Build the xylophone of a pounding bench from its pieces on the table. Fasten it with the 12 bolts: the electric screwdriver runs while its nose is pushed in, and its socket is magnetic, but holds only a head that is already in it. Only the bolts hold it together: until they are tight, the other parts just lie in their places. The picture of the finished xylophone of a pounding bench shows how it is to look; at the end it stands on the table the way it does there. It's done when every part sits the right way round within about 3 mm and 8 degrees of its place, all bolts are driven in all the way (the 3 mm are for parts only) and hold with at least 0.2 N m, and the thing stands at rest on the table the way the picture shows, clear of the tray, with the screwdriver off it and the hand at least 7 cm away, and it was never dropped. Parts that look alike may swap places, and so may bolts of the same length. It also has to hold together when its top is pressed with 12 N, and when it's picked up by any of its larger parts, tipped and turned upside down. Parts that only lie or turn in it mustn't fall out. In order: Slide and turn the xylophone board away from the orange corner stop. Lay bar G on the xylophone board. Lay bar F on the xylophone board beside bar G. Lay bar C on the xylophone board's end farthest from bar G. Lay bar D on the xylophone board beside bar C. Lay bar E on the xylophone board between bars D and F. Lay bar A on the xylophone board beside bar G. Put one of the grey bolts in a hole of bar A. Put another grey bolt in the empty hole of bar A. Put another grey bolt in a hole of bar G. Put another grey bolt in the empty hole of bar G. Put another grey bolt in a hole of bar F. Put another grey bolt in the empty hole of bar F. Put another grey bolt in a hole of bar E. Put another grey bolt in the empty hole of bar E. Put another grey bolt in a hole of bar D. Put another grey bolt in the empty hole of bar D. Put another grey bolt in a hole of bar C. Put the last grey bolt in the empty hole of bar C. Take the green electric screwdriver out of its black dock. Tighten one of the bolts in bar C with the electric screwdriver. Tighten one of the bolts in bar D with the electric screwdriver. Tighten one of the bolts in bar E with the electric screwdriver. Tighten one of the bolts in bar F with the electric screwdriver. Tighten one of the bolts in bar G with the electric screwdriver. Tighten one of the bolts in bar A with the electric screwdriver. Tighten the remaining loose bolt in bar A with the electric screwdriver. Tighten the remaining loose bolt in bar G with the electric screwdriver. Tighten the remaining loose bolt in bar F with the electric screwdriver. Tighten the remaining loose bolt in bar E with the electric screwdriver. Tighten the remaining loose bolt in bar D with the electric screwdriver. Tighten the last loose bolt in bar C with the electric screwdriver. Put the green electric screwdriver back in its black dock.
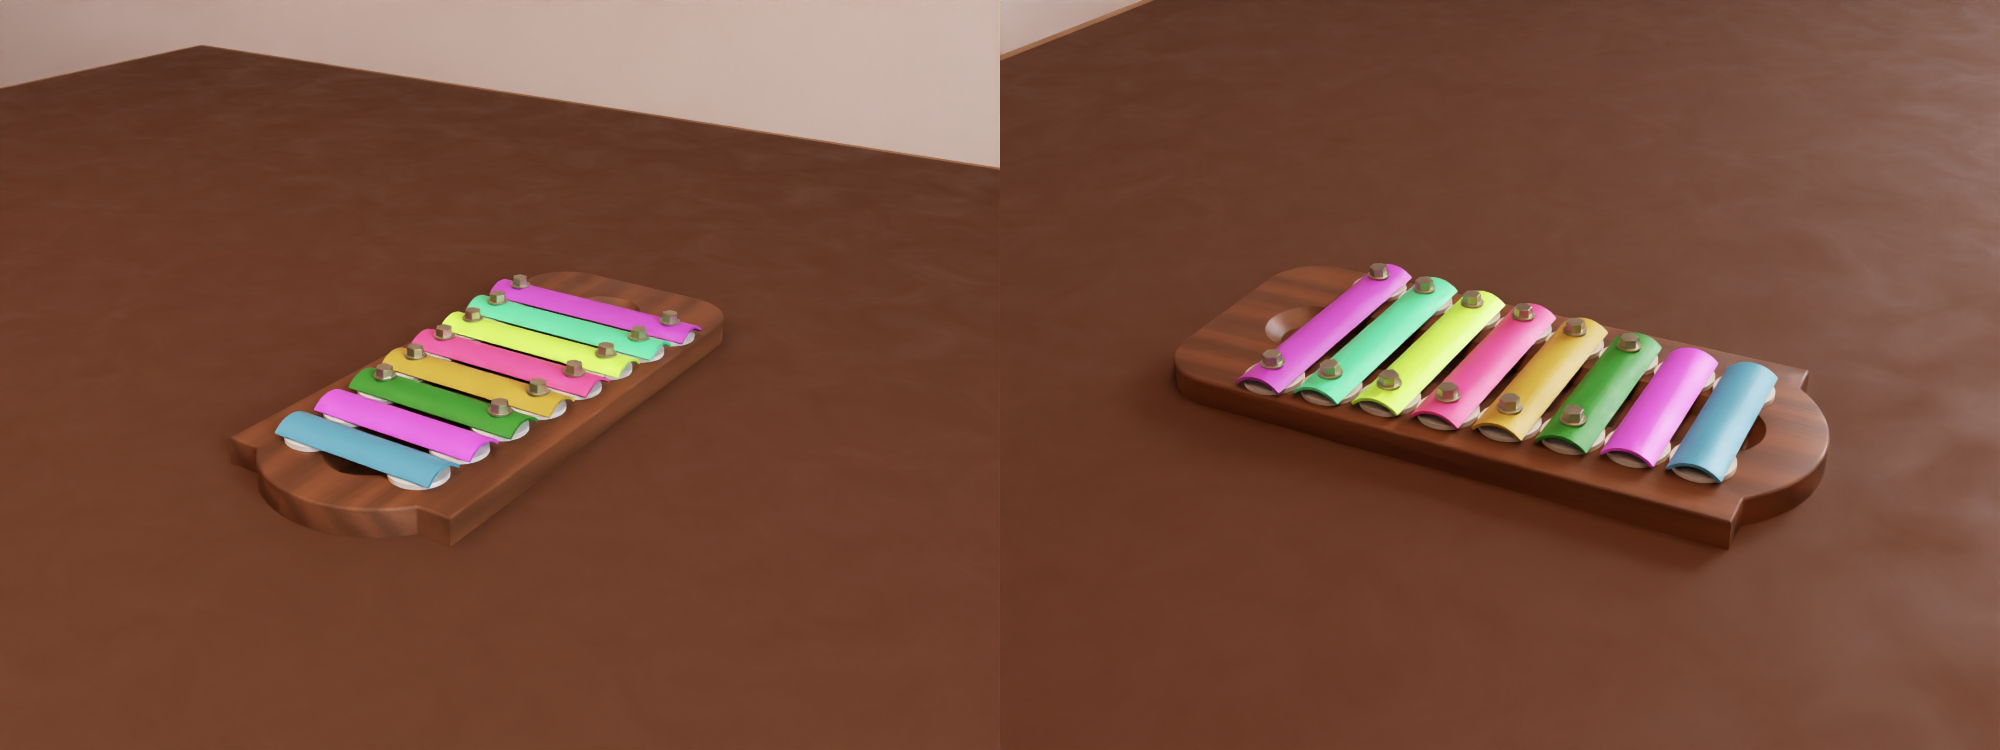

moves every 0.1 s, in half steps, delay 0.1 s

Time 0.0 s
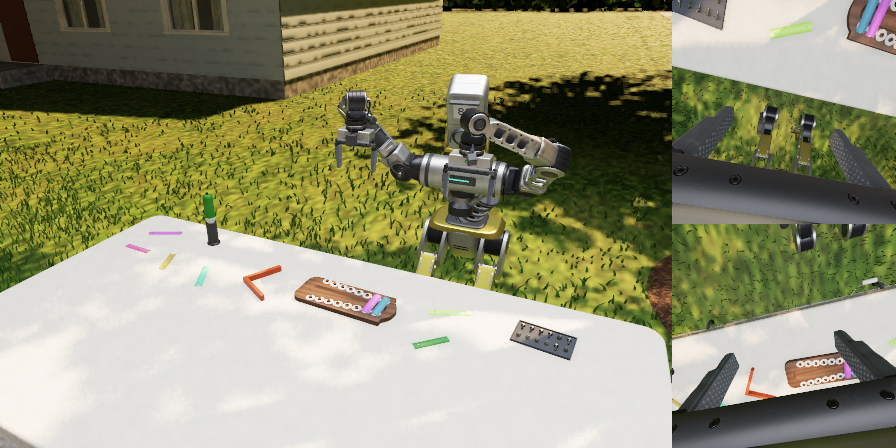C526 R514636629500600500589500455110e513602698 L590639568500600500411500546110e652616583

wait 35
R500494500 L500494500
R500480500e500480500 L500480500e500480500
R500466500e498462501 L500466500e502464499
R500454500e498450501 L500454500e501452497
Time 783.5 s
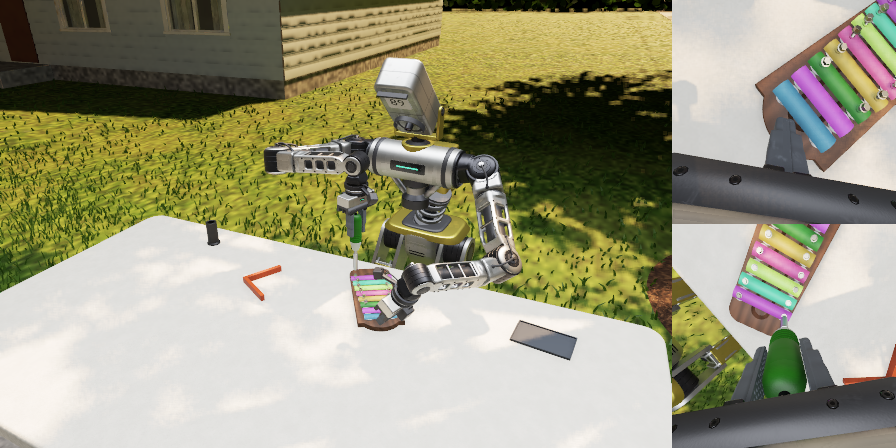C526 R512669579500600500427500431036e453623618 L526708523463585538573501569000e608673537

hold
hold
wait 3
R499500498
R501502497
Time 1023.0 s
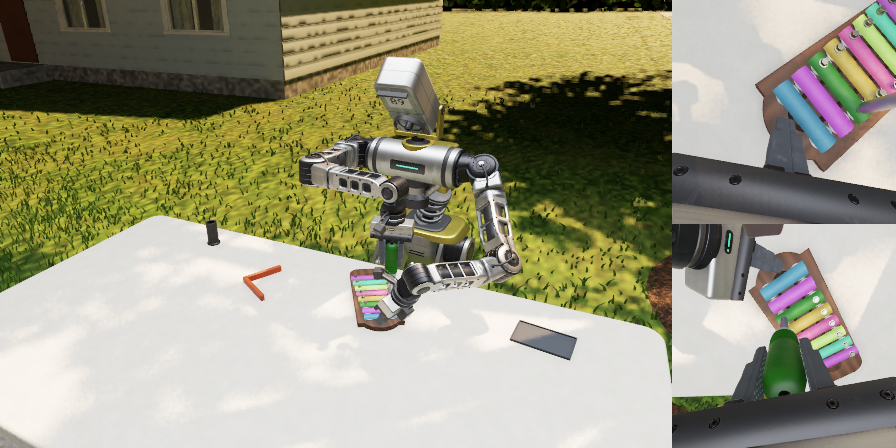C526 R535675544500600500404500527036e481624592 L526708523463585538573501569000e608673537

hold
R502516499
hold
R500518500
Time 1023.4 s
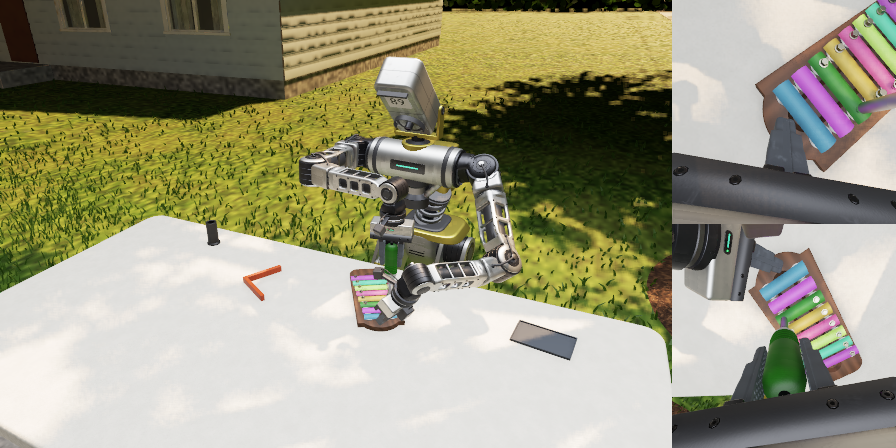C526 R535676544499600500404499527036e482624592 L526708523463585538573501569000e608673537

R499518498
hold
R502518499
R500520500
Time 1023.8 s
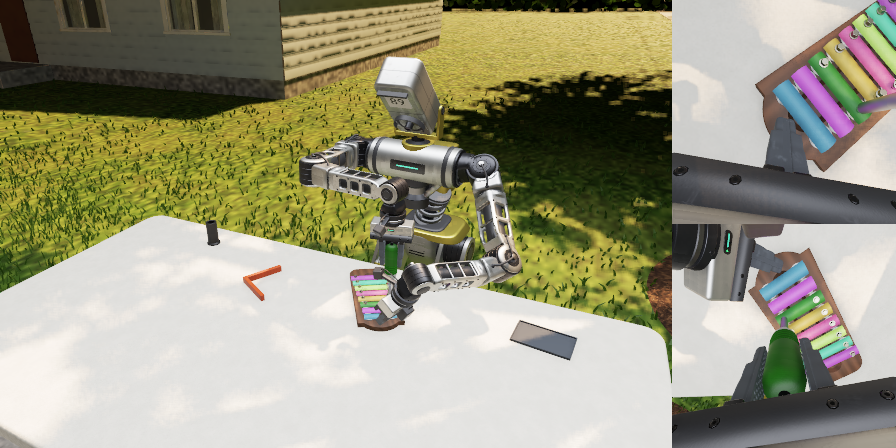C526 R535676544500600500404500527036e482624592 L526708523463585538573501569000e608673537

hold
hold
hold
hold
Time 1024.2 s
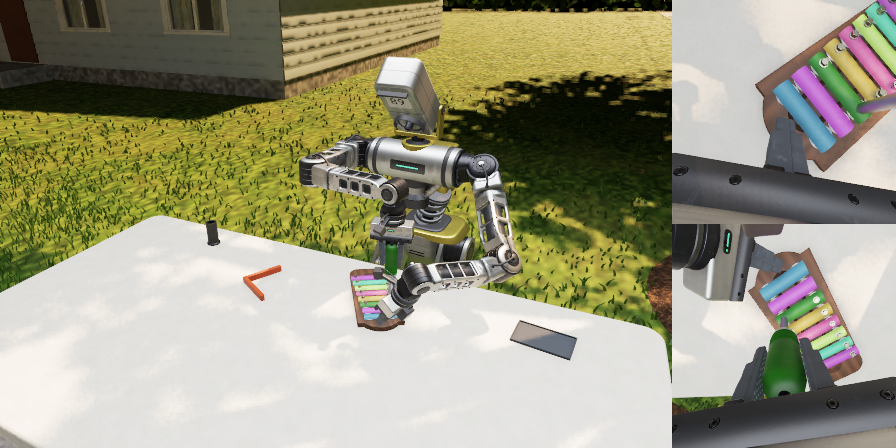C526 R535676544500600500404500527036e482624592 L526708523463585538573501569000e608673537

hold
hold
hold
hold
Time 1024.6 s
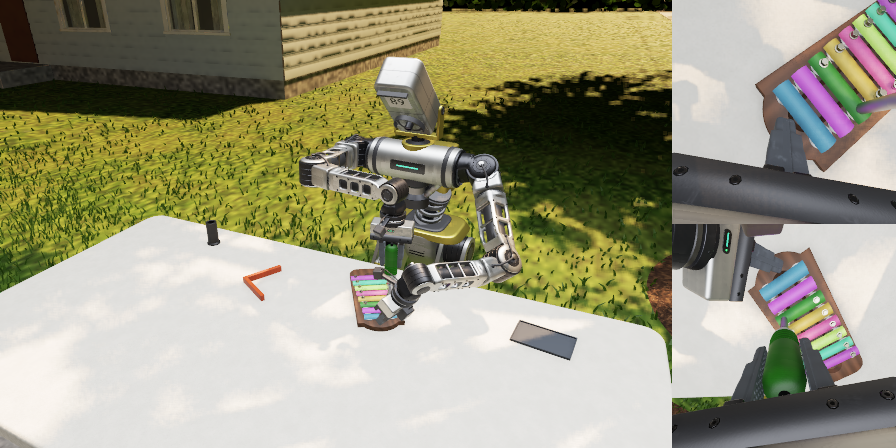C526 R535677544500600500404500527036e482624592 L526708523463585538573501569000e608673537

hold
hold
hold
hold
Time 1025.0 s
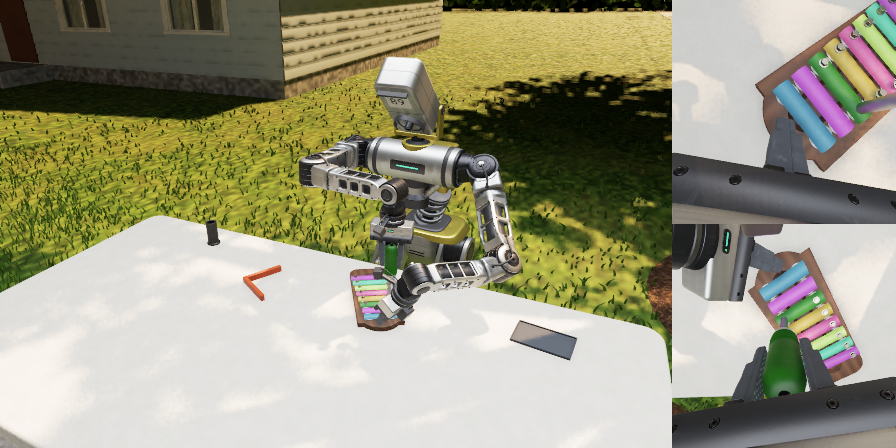C526 R535677544500600500404500527036e482624592 L526708523463585538573501569000e608673537

hold
hold
hold
hold
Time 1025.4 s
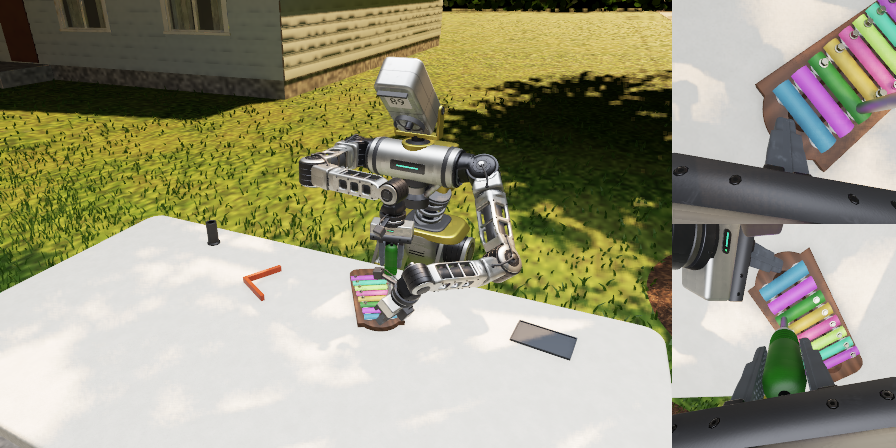C526 R535677544500600500404500527036e482624592 L526708523463585538573501569000e608673537

hold
hold
hold
hold
hold
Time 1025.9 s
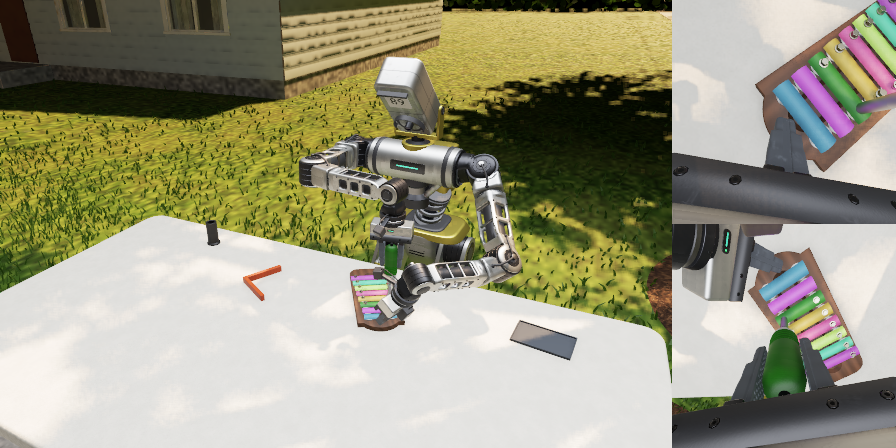C526 R535677544500600500404500527036e482624592 L526708523463585538573501569000e608673537

hold
hold
hold
hold
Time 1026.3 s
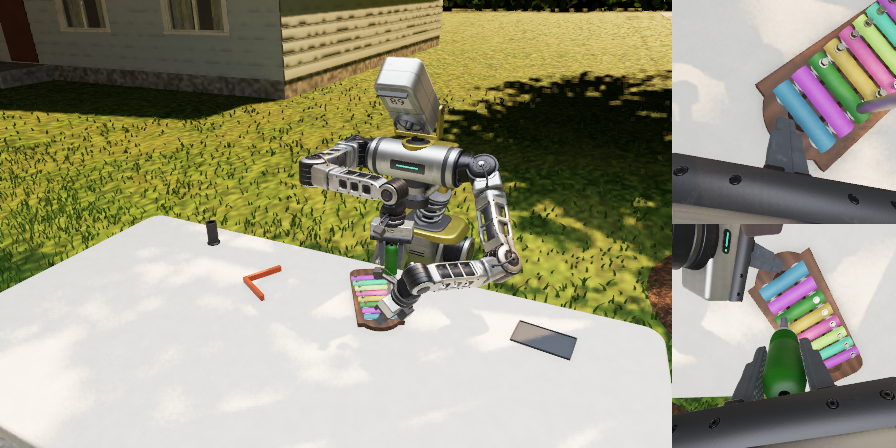C526 R535677544500600500404500527036e482624592 L526708523463585538573501569000e608673537

hold
hold
hold
hold
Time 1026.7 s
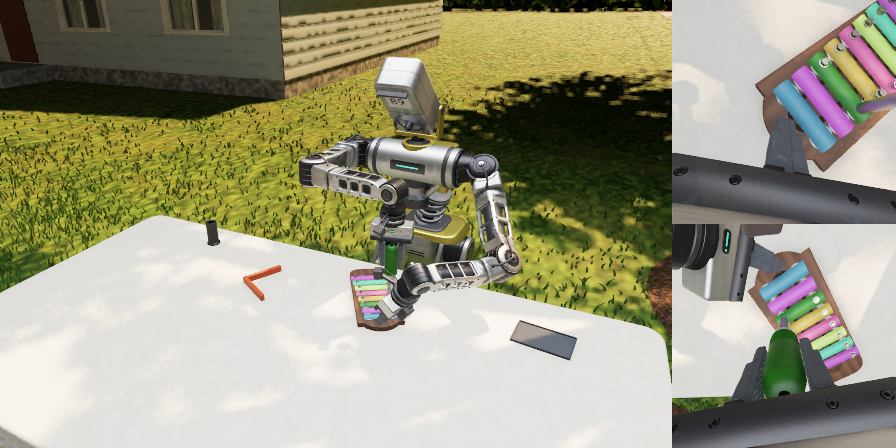C526 R535677544500600500404500527036e482624592 L526708523463585538573501569000e608673537

hold
hold
hold
hold
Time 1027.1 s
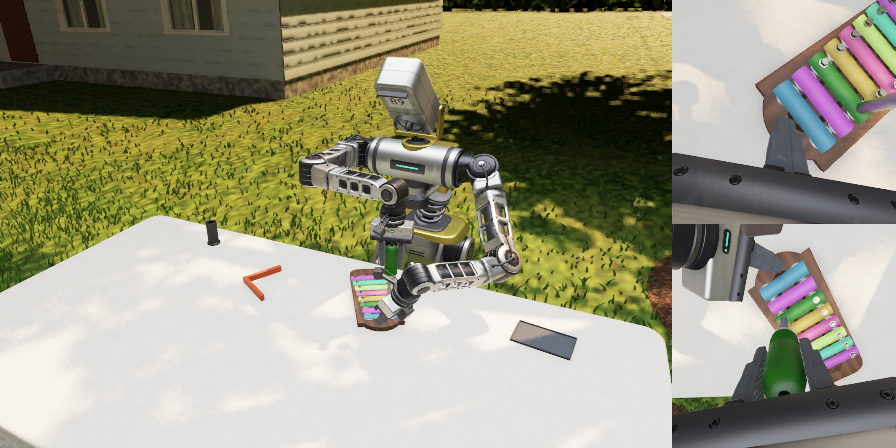C526 R535677544500600500404500527036e482624592 L526708523463585538573501569000e608673537

hold
hold
hold
hold
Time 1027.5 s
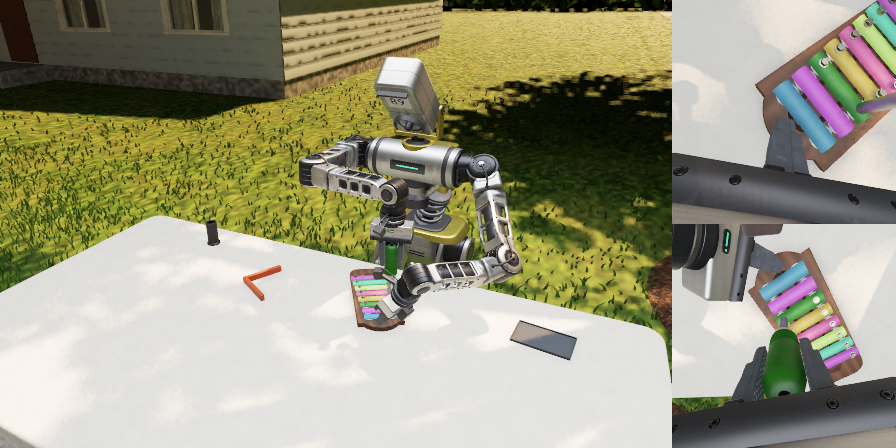C526 R535677544500600500404500527036e482624592 L526708523463585538573501569000e608673537

hold
hold
R502510499
R502502499
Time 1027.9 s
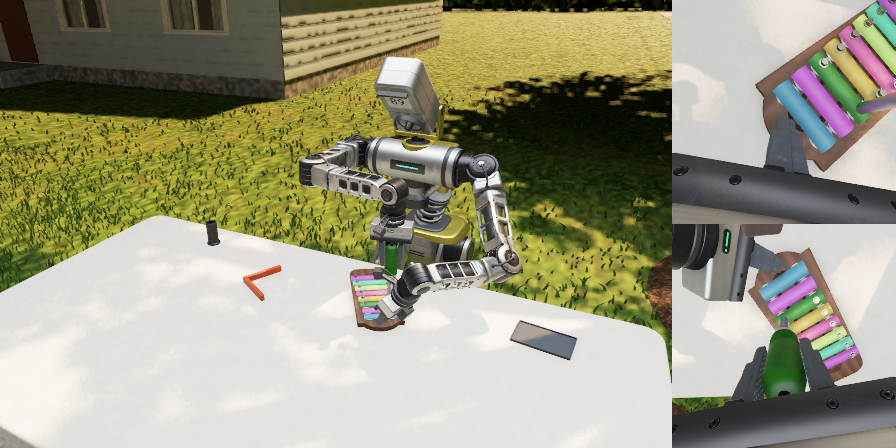C526 R535677544500600500404500527036e482624592 L526708523463585538573501569000e608673537

R502490499
R502478499
R502468499
R502462499
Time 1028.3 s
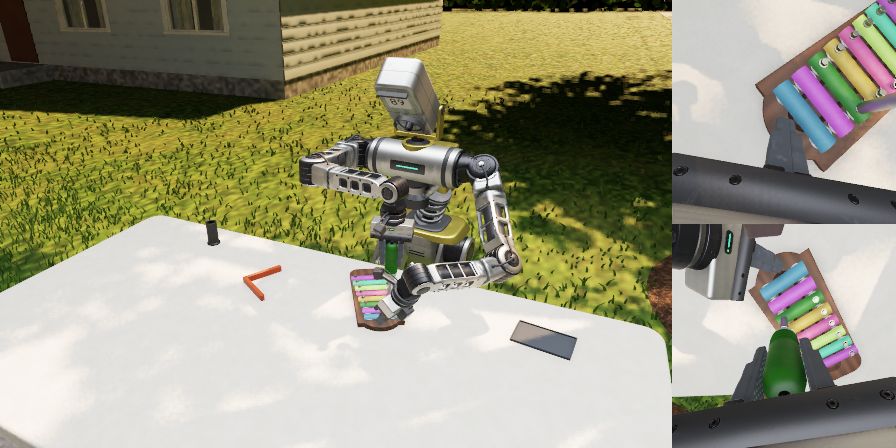C526 R535673544500600500404500527036e482622592 L526708523463585538573501569000e608673537

R500470500
R497478499
R497486499
hold
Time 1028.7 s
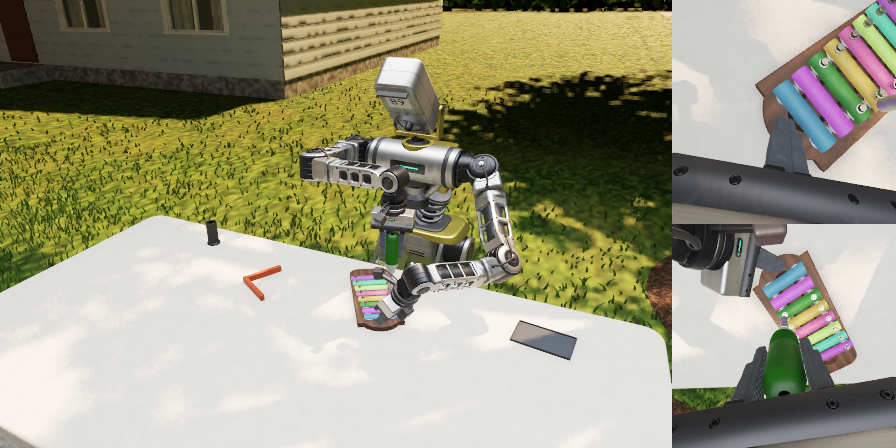C526 R535667544500600500404500527036e482620592 L526708523463585538573501569000e608673537

hold
hold
hold
hold
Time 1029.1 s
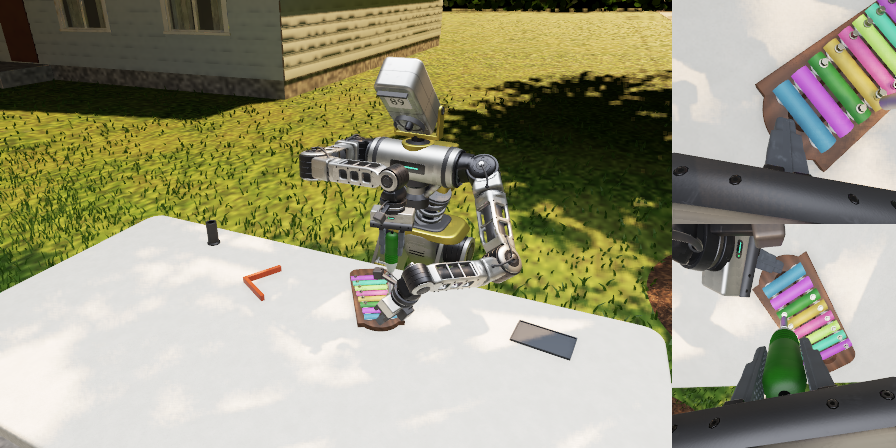C526 R535667544500600500404500527036e482620592 L526708523463585538573501569000e608673537

hold
hold
hold
hold
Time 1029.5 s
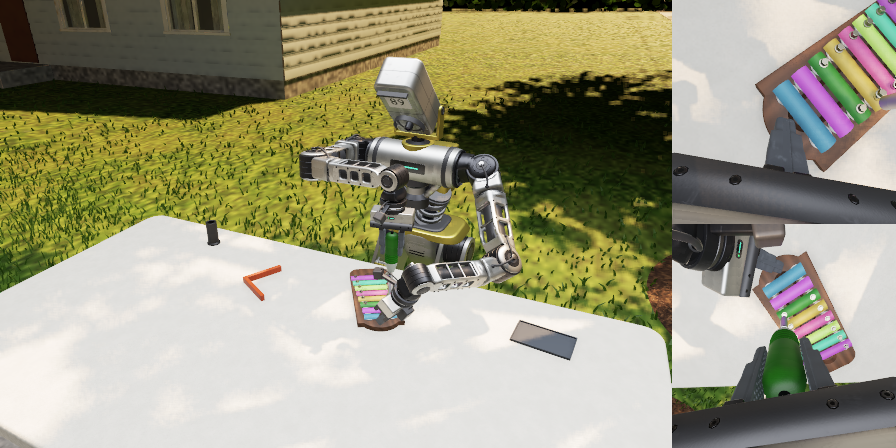C526 R535667544500600500404500527036e482620592 L526708523463585538573501569000e608673537

hold
hold
hold
hold
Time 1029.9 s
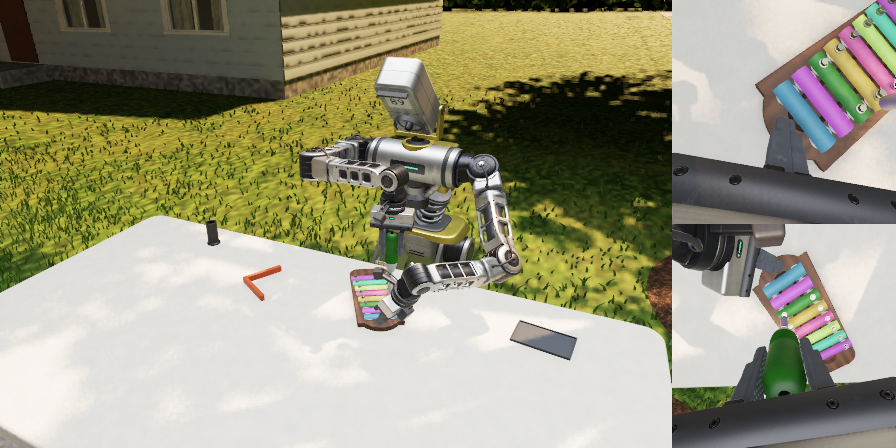C526 R535667544500600500404500527036e482620592 L526708523463585538573501569000e608673537

hold
hold
hold
hold
hold
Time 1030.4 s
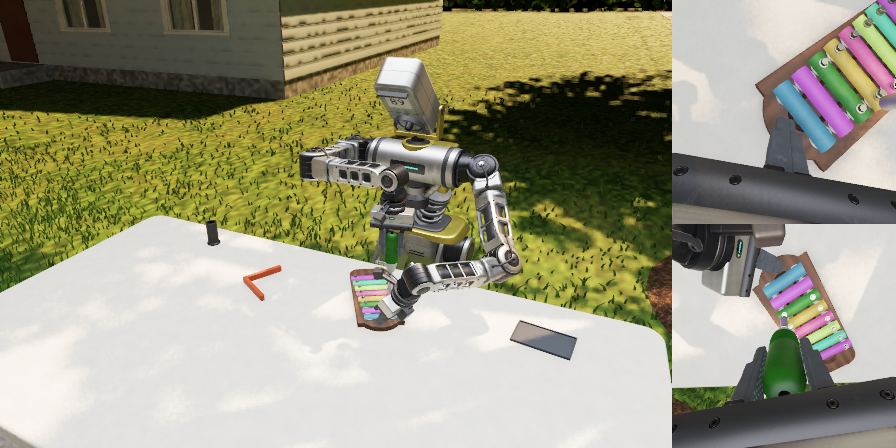C526 R535667544500600500404500527036e482620592 L526708523463585538573501569000e608673537

hold
hold
hold
hold
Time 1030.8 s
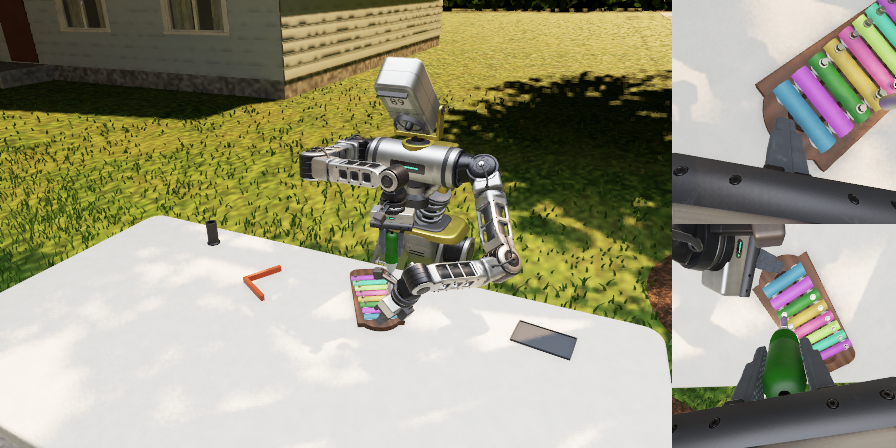C526 R535667544500600500404500527036e482620592 L526708523463585538573501569000e608673537

hold
hold
hold
hold
hold
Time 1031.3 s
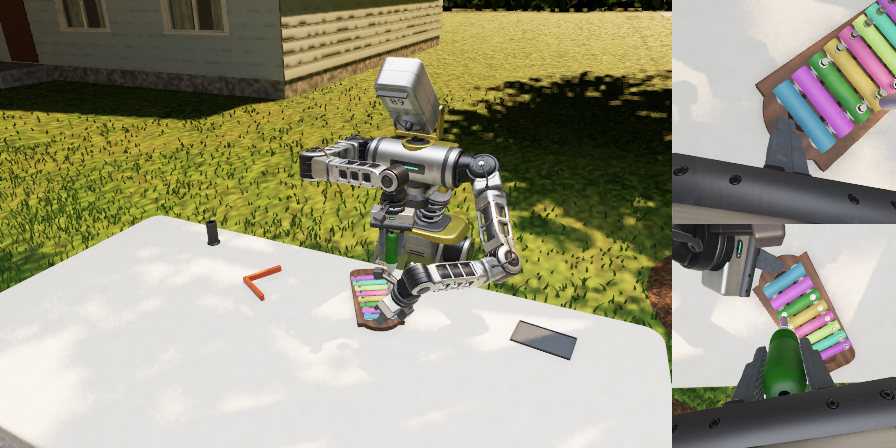C526 R535667544500600500404500527036e482620592 L526708523463585538573501569000e608673537

hold
hold
hold
hold
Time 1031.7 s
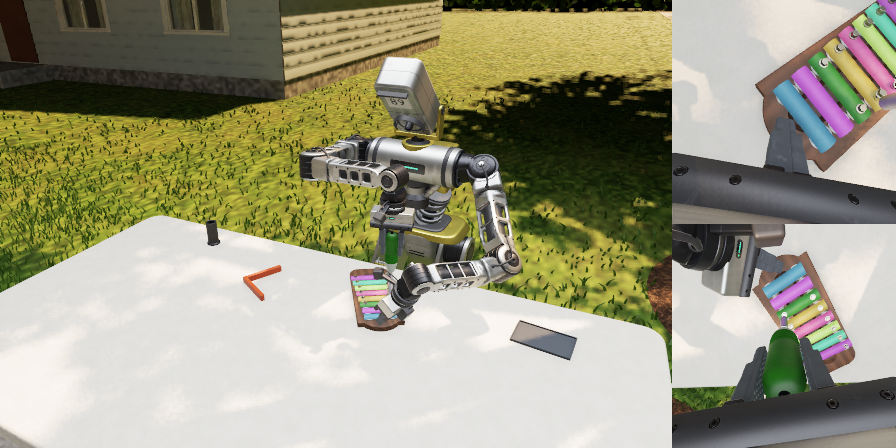C526 R535667544500600500404500527036e482620592 L526708523463585538573501569000e608673537

hold
hold
hold
hold
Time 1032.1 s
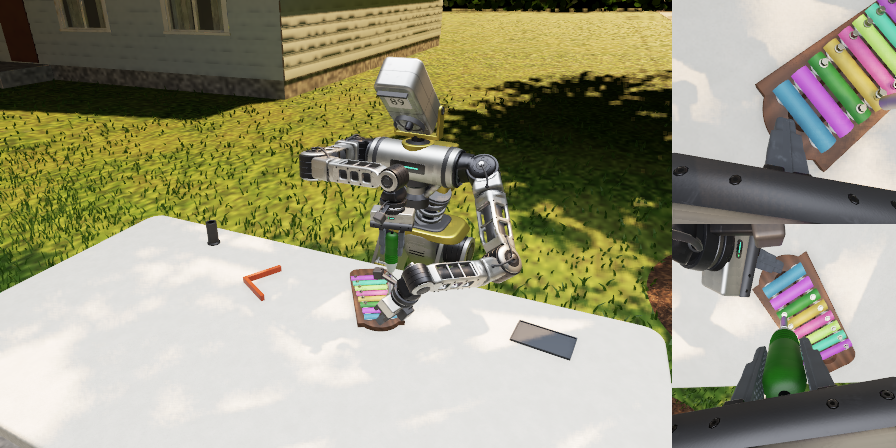C526 R535667544500600500404500527036e482620592 L526708523463585538573501569000e608673537

hold
hold
hold
hold
R499500503500496500500
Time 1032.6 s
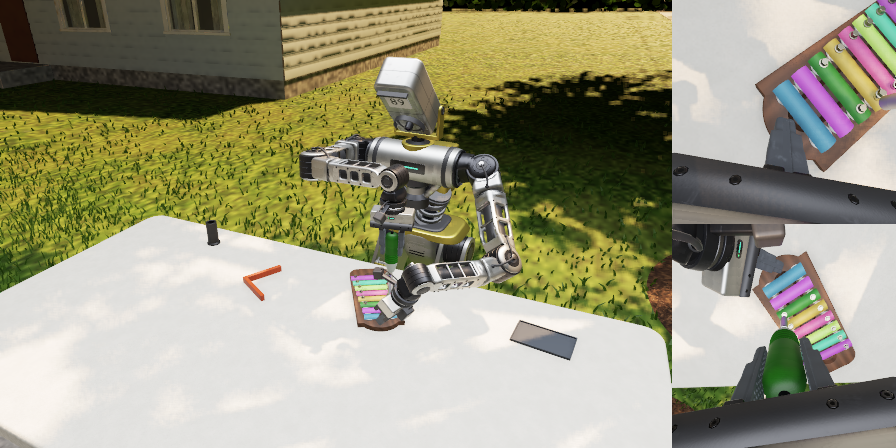C526 R535667544500600500404500527036e482620592 L526708523463585538573501569000e608673537

R500502507500488500500
R499504517498472501500
R498506530498452501500
R497508533500450500500
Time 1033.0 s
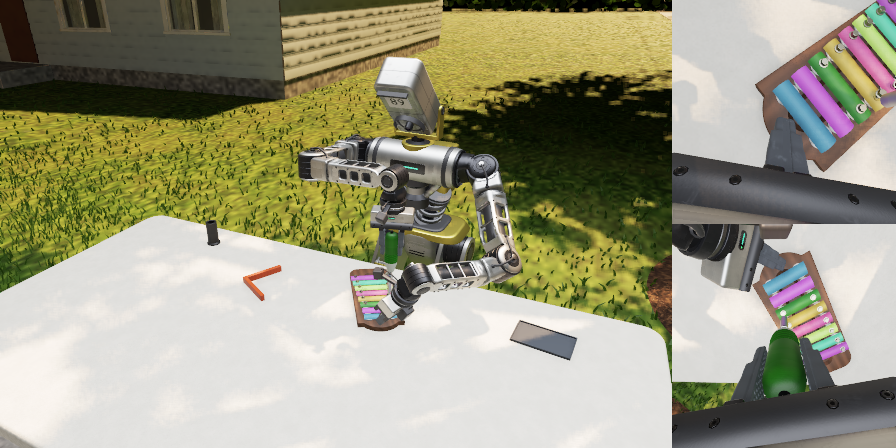C526 R535668547499600499401500511036e479620594 L526708523463585538573501569000e608673537

R499506524500464500500
R500502512500480500500
hold
R500500500
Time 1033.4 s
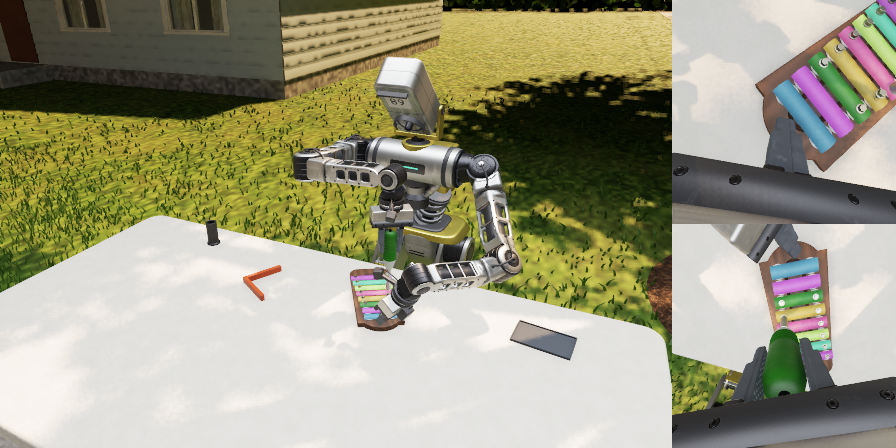C526 R535669551500600499401500488036e477621595 L526708523463585538573501569000e608673537

hold
hold
hold
hold
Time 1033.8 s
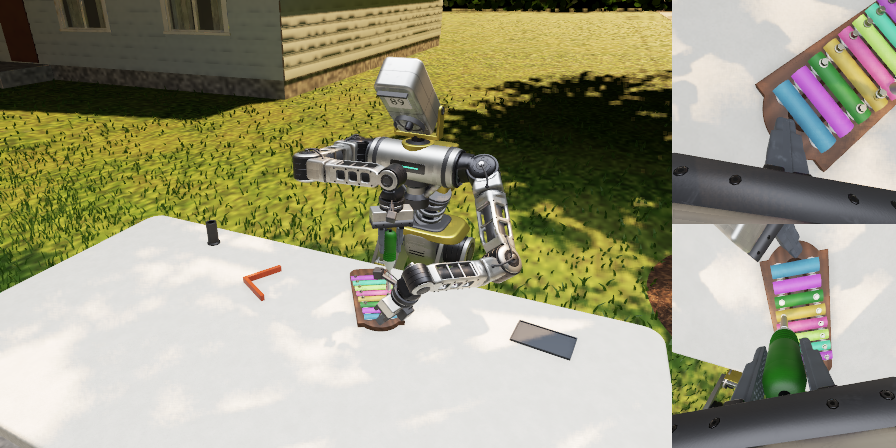C526 R535670552500600499401500488036e477621595 L526708523463585538573501569000e608673537

hold
hold
hold
hold
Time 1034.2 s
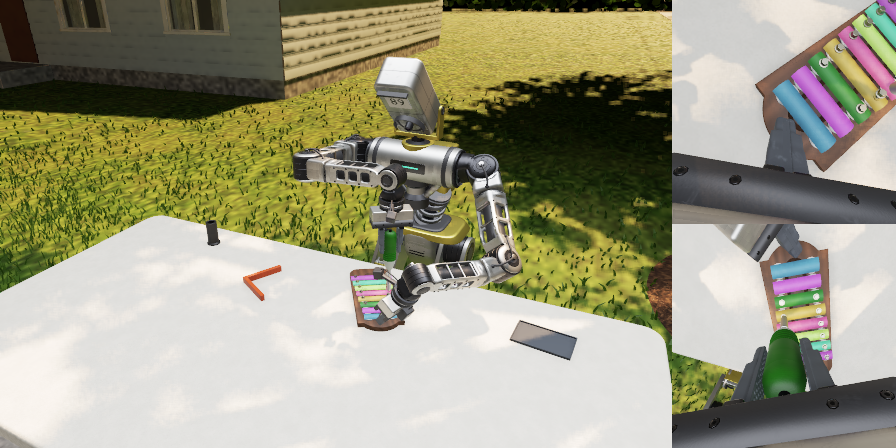C526 R535670551500600499401500488036e477621595 L526708523463585538573501569000e608673537

hold
hold
hold
hold
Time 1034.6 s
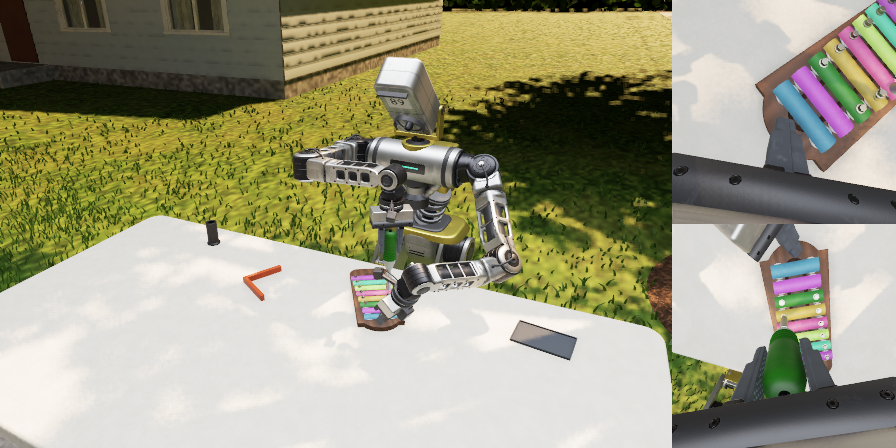C526 R535670551500600499401500488036e477621595 L526708523463585538573501569000e608673537

hold
hold
hold
hold
hold
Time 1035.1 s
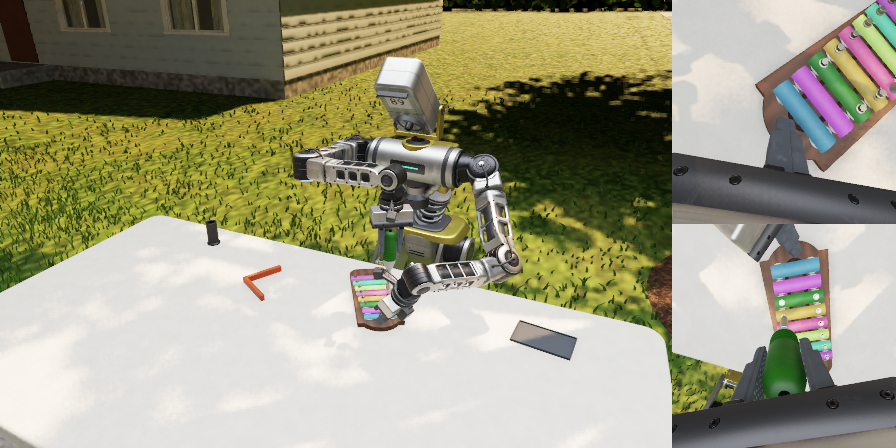C526 R535670551500600499401500488036e477621595 L526708523463585538573501569000e608673537

hold
hold
hold
hold
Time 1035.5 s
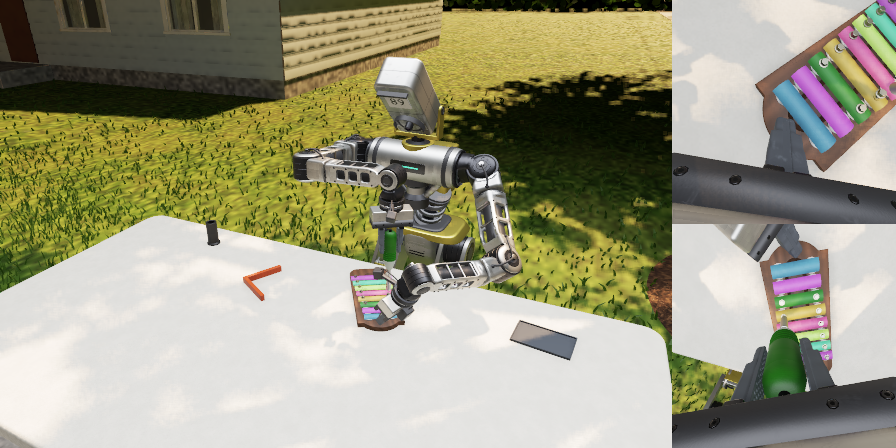C526 R535670551500600499401500488036e477621595 L526708523463585538573501569000e608673537

hold
hold
hold
hold
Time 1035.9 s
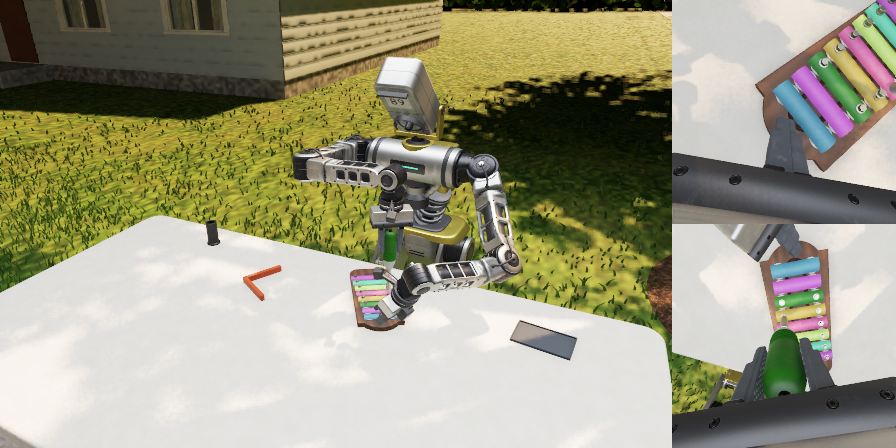C526 R535670551500600499401500488036e477621595 L526708523463585538573501569000e608673537

hold
hold
hold
hold
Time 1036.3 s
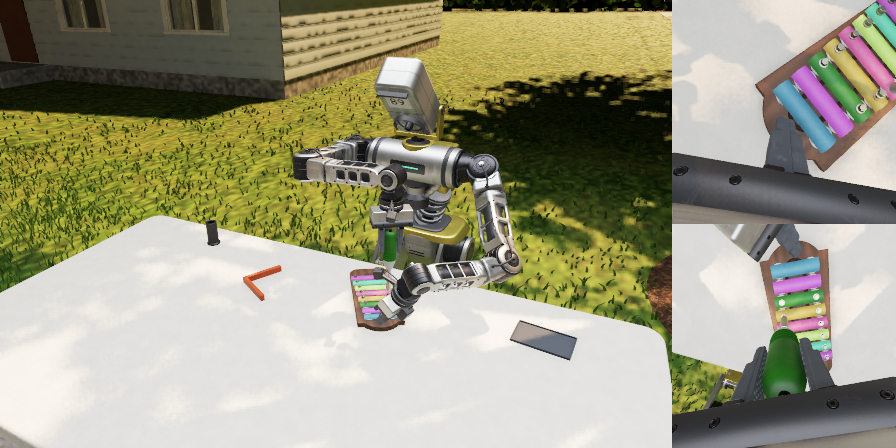C526 R535670551500600499401500488036e477621595 L526708523463585538573501569000e608673537

hold
hold
R500500500
R499506498
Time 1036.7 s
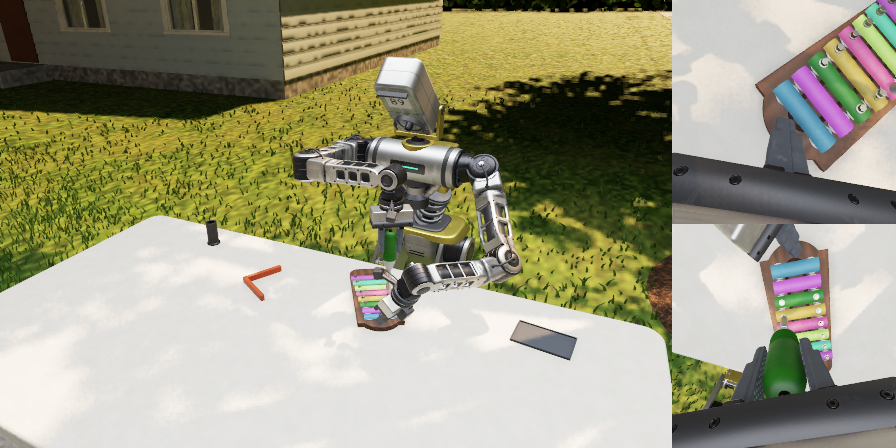C526 R535670551500600499401500488036e477621595 L526708523463585538573501569000e608673537

R499510498
R499510498
R500506500
R498504501
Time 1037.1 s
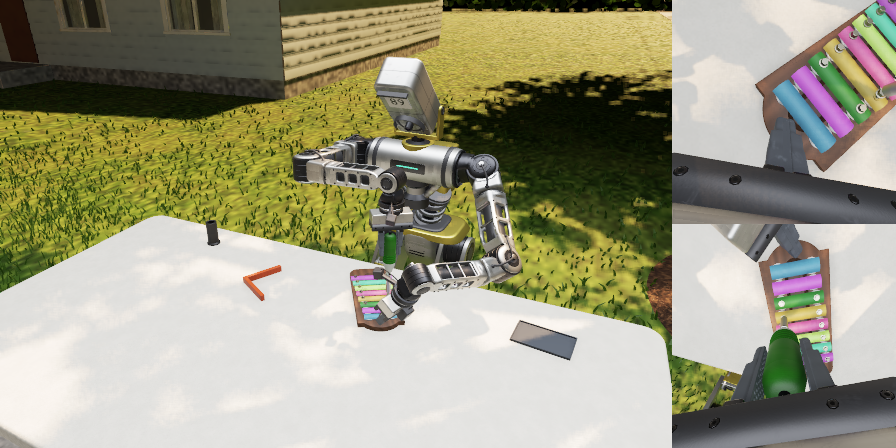C526 R534672551500600499401500488036e477623595 L526708523463585538573501569000e608673537

R498504501
R500504500
R500504500
R500504500
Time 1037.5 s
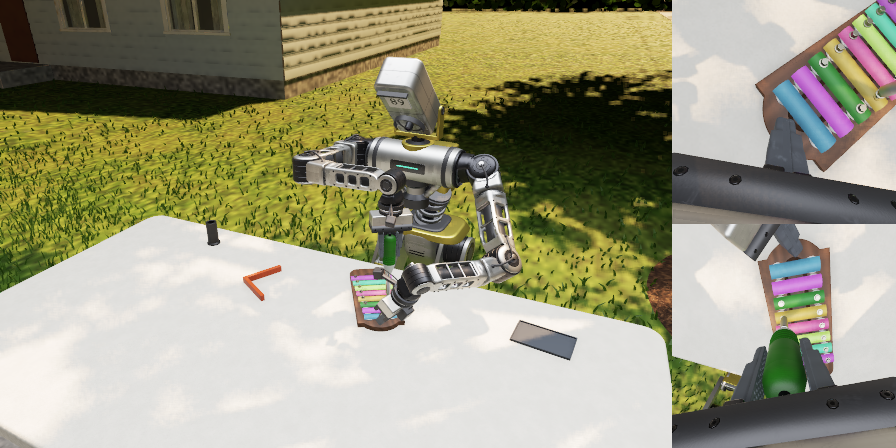C526 R534673552500600499401500488036e477623595 L526708523463585538573501569000e608673537

R500504500
hold
hold
R502502499
hold
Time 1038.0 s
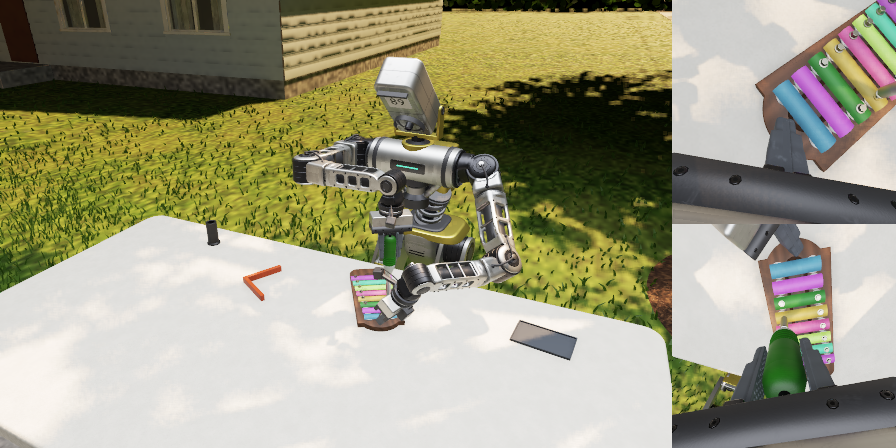C526 R535673552500600499401500488036e477623595 L526708523463585538573501569000e608673537

R504502500
R506502501
hold
hold
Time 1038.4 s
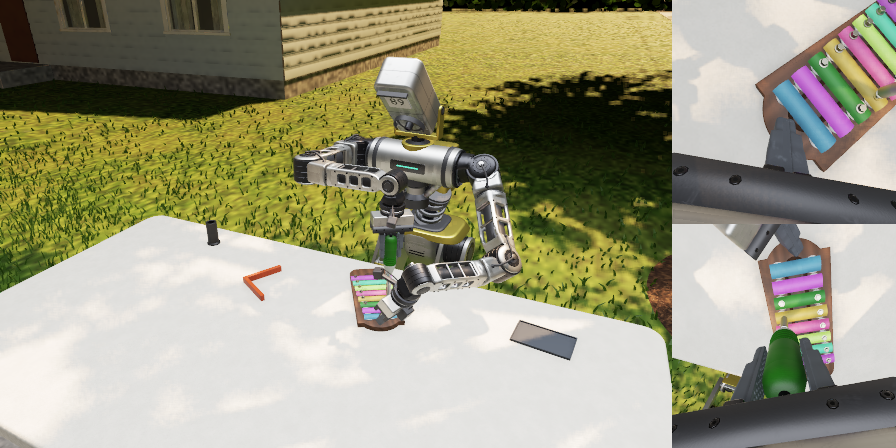C526 R535673552498600499401498488036e478623594 L526708523463585538573501569000e608673537

hold
hold
hold
hold
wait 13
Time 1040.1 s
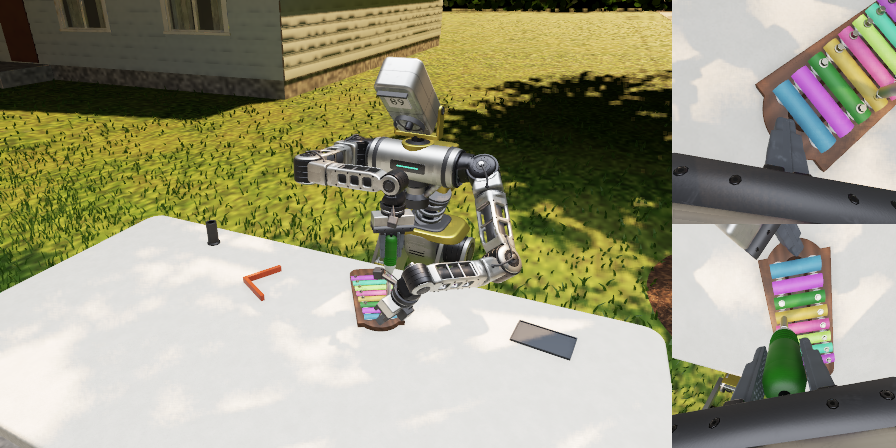C526 R536674552499600499401499488036e478623594 L526708523463585538573501569000e608673537

hold
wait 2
R500496500502500499500
hold
hold
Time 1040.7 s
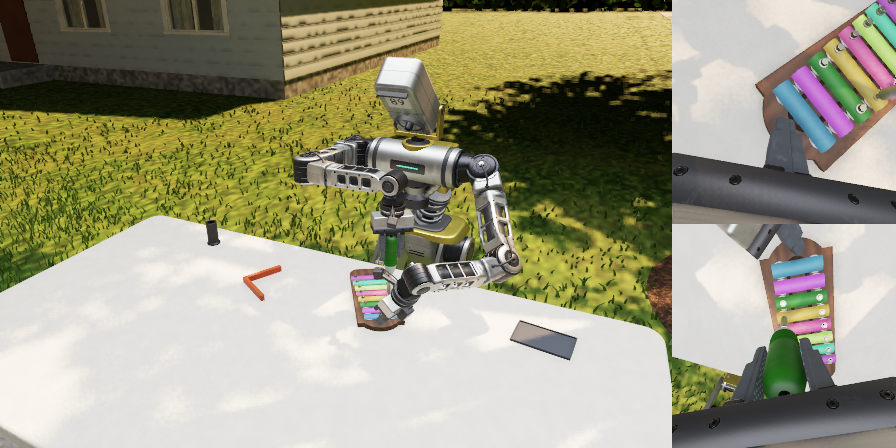C526 R535674552500600499401500488036e477623595 L526708523463585538573501569000e608673537

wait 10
R500496500
R500494500
hold
hold
R500500500
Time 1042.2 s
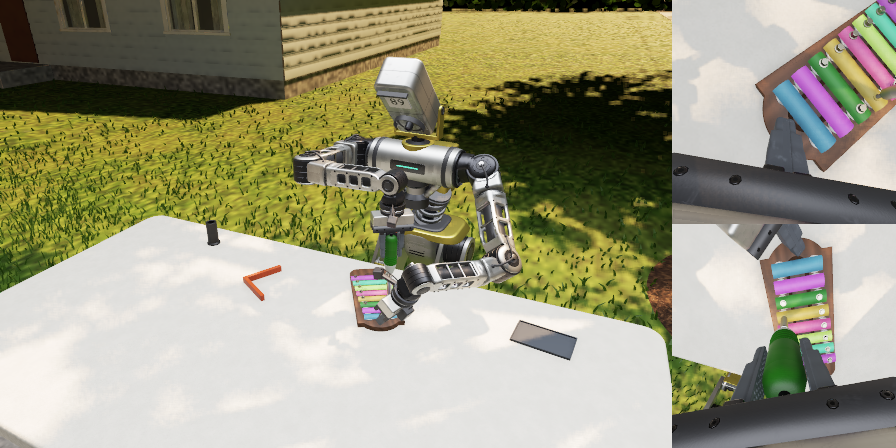C526 R535673552500600499401500488036e477623595 L526708523463585538573501569000e608673537

R499502498
R499504498
hold
R500502500
R500504500
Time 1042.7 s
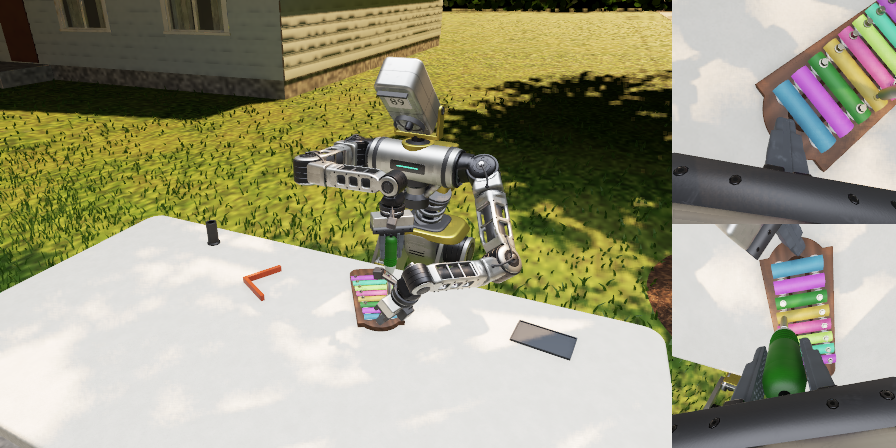C526 R535674552500600499401500488036e477624594 L526708523463585538573501569000e608673537

R500504500
R500506500
R499508498
R499510498
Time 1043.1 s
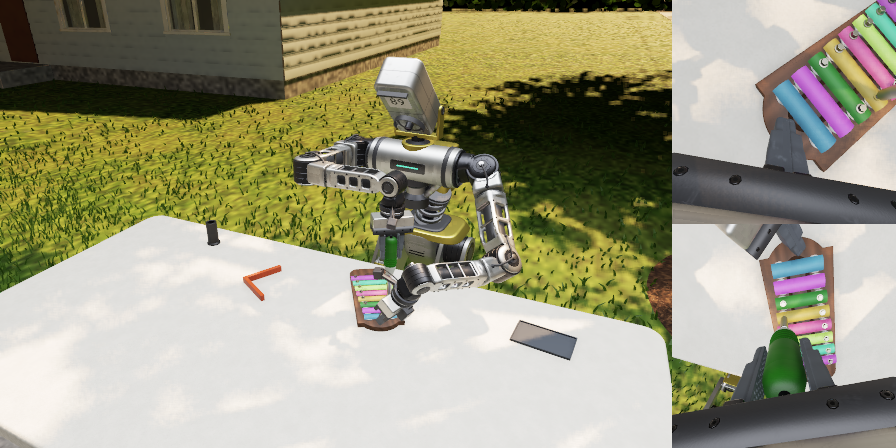C526 R535675552500600499401500488036e477624594 L526708523463585538573501569000e608673537

R500510500
R498510501
R498510501
R498512501
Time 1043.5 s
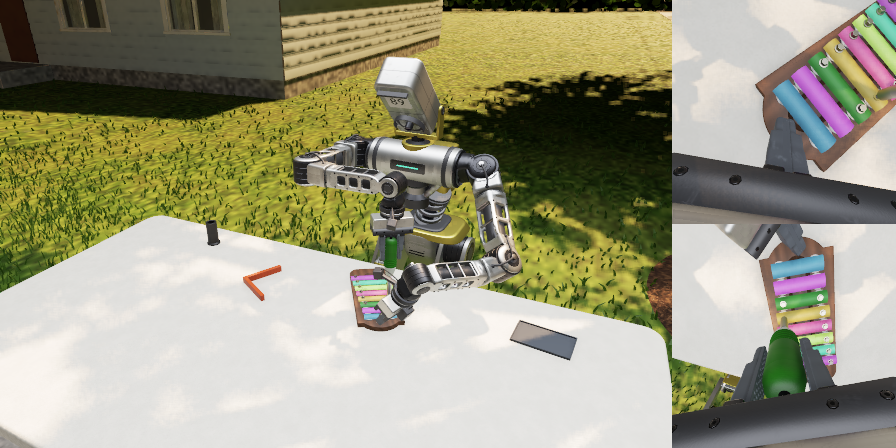C526 R535675552500600499401500488036e477624595 L526708523463585538573501569000e608673537

R499512498
R499512498
hold
R500512500
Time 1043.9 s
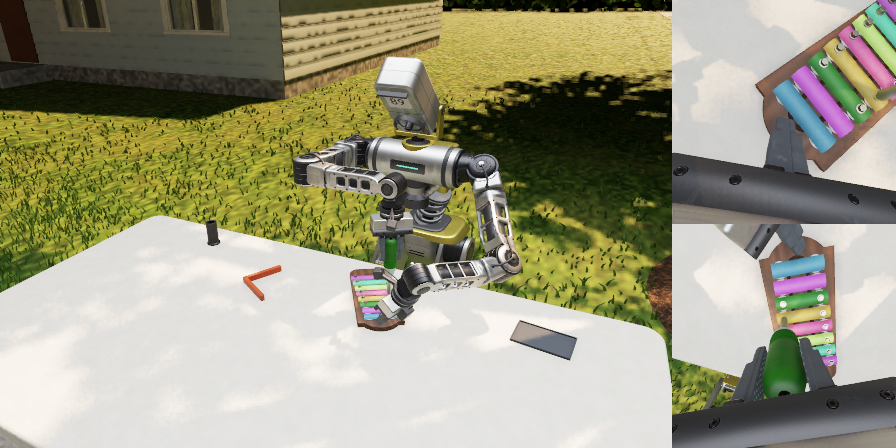C526 R535676552500600499401500488036e477625595 L526708523463585538573501569000e608673537

hold
R500514500
hold
R497514499
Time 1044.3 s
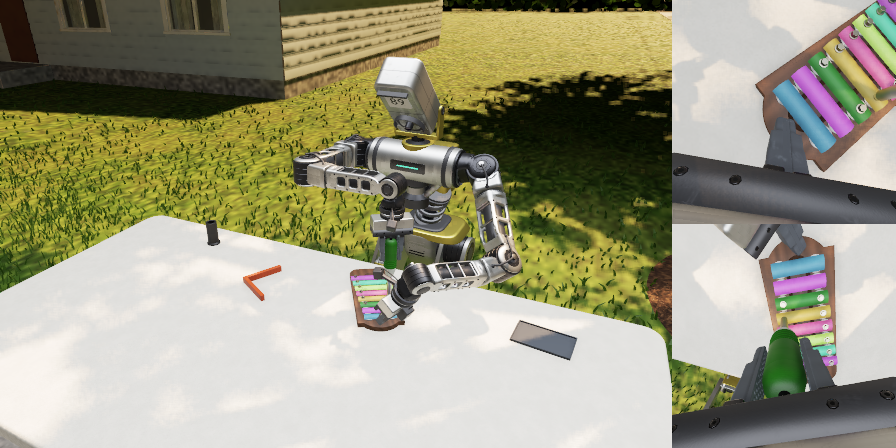C526 R535676552500600499401500488036e477625594 L526708523463585538573501569000e608673537

hold
hold
R500512500
R500512500
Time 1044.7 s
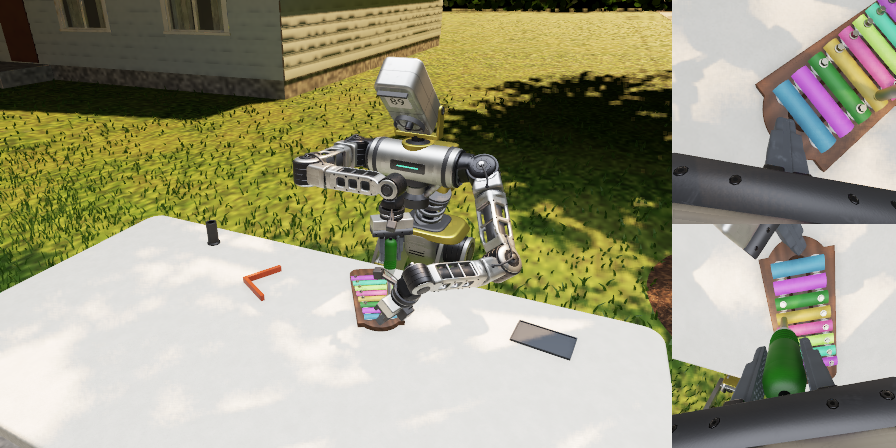C526 R535676552500600499401500488036e477625595 L526708523463585538573501569000e608673537

hold
hold
hold
hold
